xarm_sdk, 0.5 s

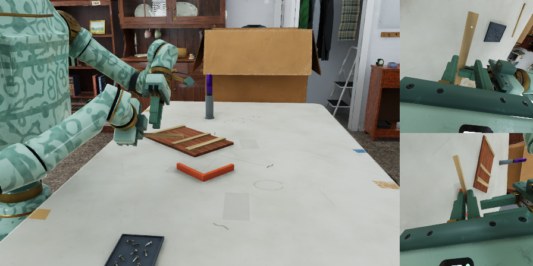R 387 -8 166, 1 82 -58, 1 58 82, 6. L 428 14 194, -1 -58 -82, -1 -82 58, 32. Base. Camera 666 -904 458, -12 95 -30, 99 12 -1
right.set_servo_cartesian([387.0, -8.4, 166.3, 125.1, -0.1, 179.6])
right.set_gripper_position(44)
left.set_servo_cartesian([428.2, 14.1, 194.4, 144.7, 0.4, -0.7])
left.set_gripper_position(246)
base.move(0.0, 0.0, 0.0)

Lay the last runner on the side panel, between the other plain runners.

right.set_servo_cartesian([387.1, -8.6, 166.4, 125.1, 0.0, 179.6])
right.set_gripper_position(0)
left.set_servo_cartesian([428.4, 5.1, 170.2, 144.6, 0.1, -0.7])
